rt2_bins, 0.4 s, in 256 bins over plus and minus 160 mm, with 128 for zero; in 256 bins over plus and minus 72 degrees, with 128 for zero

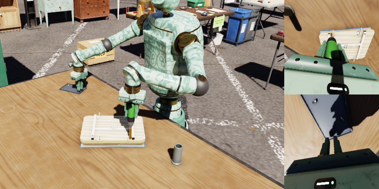R 536 -232 33, 0 0 -100, -83 -55 0, 14. L 476 394 180, 0 0 -100, 77 -64 0, 33. Base. Camera 963 1350 849, -43 -77 -47, -89 46 6

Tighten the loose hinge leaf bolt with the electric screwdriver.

0 128 128 128 128 128 128 223 128 128 125 128 128 128 201 128 128 128
